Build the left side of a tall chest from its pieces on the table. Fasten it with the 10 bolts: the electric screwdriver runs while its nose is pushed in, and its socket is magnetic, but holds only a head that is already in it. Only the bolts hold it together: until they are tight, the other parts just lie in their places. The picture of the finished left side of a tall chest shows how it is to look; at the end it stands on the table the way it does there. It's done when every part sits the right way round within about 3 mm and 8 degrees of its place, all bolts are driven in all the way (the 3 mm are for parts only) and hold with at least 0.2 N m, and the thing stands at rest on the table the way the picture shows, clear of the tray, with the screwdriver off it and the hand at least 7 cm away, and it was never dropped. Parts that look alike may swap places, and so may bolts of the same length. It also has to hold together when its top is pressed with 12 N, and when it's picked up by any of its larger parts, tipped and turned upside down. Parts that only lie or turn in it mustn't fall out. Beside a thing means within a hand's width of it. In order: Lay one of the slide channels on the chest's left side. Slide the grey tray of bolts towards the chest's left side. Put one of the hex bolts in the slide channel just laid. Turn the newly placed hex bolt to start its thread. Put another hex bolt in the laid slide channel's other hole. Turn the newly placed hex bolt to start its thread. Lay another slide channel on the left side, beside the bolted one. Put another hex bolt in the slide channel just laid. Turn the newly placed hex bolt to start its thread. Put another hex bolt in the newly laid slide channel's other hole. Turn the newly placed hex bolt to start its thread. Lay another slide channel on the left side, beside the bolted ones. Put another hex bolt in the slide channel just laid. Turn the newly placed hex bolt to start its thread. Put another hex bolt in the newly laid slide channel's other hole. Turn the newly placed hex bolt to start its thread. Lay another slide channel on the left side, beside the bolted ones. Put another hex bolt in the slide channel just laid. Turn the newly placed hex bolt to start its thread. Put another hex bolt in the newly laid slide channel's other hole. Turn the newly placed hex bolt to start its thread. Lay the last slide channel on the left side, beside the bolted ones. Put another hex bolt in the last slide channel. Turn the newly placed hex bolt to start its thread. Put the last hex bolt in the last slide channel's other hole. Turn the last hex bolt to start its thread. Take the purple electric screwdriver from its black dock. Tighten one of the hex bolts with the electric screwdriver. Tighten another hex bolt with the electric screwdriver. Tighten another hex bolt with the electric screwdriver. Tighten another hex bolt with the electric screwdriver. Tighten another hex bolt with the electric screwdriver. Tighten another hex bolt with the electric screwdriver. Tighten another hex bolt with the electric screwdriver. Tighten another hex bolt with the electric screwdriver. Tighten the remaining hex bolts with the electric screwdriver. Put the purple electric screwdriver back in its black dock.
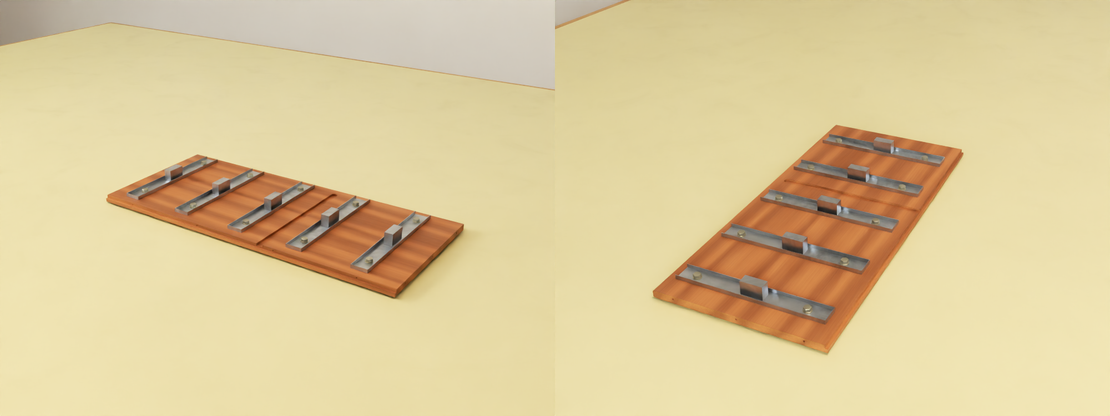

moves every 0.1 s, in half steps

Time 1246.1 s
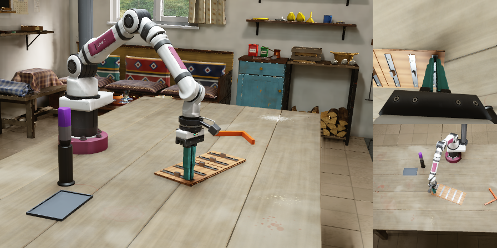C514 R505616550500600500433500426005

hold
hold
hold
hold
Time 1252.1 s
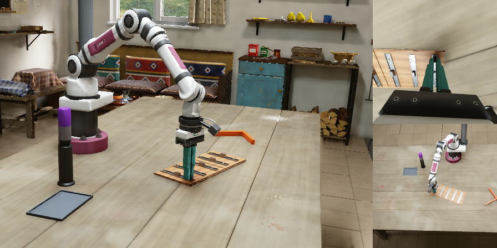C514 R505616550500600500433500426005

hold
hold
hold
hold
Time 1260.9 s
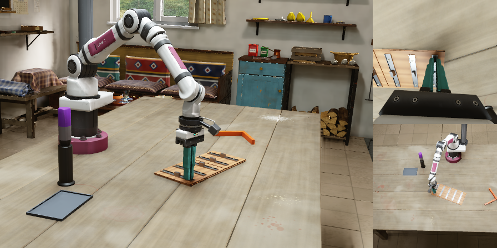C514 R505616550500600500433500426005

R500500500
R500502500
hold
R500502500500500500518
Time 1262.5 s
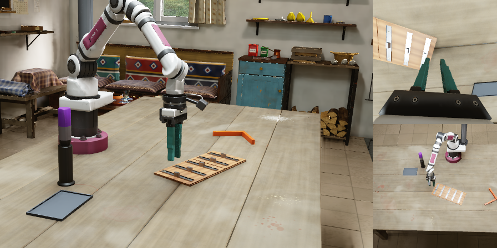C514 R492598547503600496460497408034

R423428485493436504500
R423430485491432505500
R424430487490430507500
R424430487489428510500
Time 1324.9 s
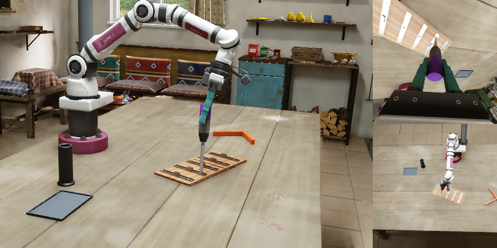C514 R513579571471594481486476404033

R504504529481500503500
R504504529481500503500
R503502528483500502500
R502504526485500501500
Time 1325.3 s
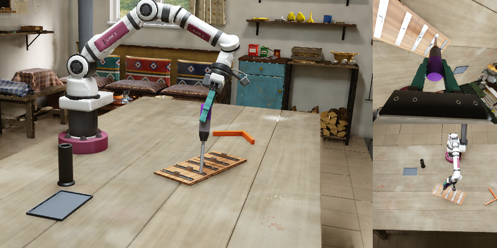C514 R514580577470589467487462409033

R505506522487500502500
R503504514492500502500
hold
hold
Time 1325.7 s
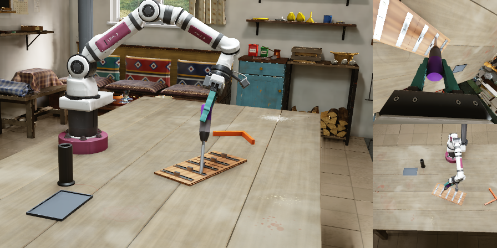C514 R514581579469587462487457411033

hold
hold
hold
hold
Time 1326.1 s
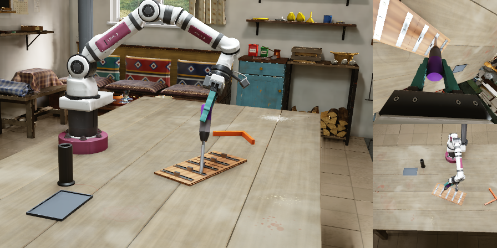C514 R514581579469587462487457411033

hold
hold
hold
hold
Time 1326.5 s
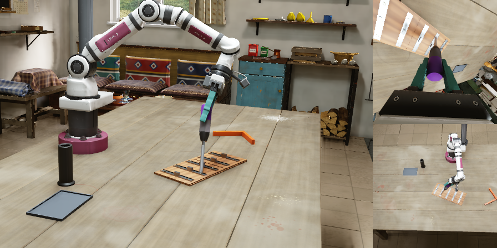C514 R514581579469587462487457411033

R500494500
R503486501504498500500
R513478503512494501500
R518474500521490501500
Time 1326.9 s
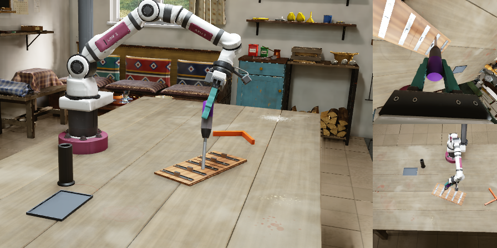C514 R516578580469589467491463408033

R521478487530482503500
R520482477537478502500
R519490475536480500500
R517496480530482498500
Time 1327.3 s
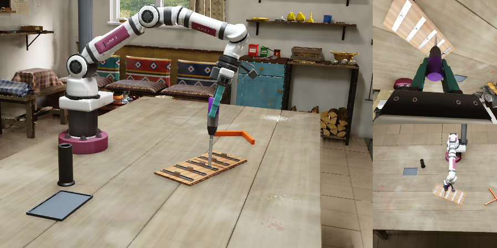C514 R520575575472595488505489401033

R511504486525484496500
R507506492516488496500
R504504498
R502500499502500499500
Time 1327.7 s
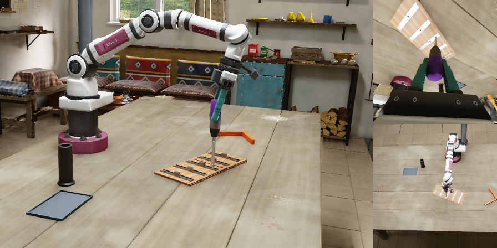C514 R521576574475597496512499401033

hold
hold
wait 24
R500500500
R500504500
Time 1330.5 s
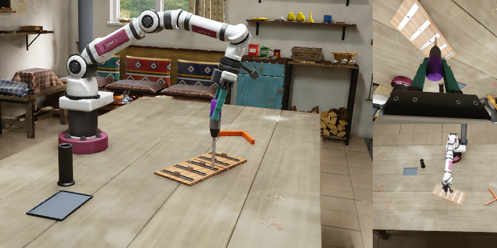C514 R521576574475597497511499401033

R498508501
R498510501
R500512500
R500510500
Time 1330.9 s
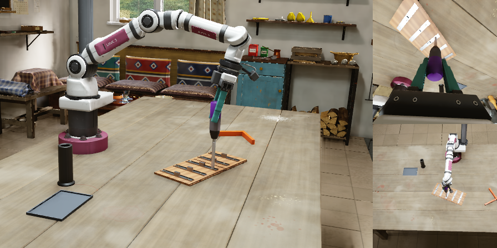C514 R521577574475597497511499401033

R500508500
hold
R500508500
R500508500
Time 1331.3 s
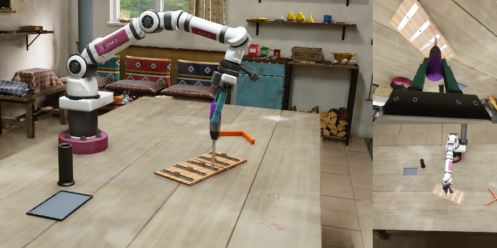C514 R521578574475597497511500401033

R500508500
R498510501
hold
R500508500
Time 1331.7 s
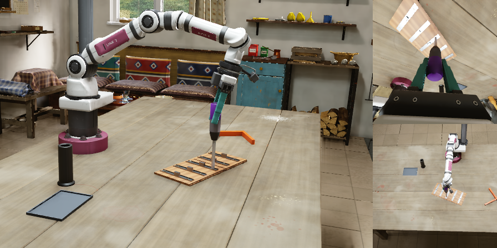C514 R521578574475597496511499401033

hold
hold
R499510498
hold
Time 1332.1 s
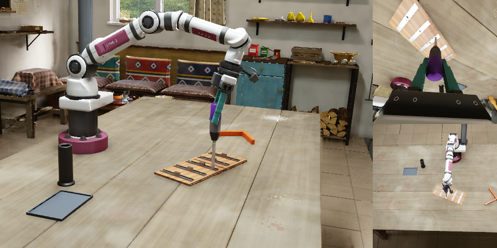C514 R521579574475597497511500401033

R498510501
hold
hold
hold
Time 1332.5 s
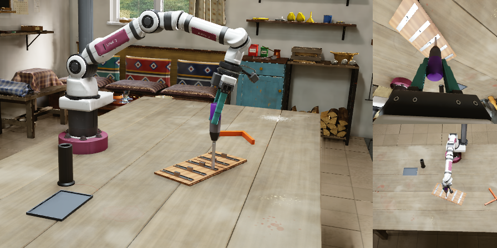C514 R521579574475597496511499401033

R500510500
hold
hold
hold
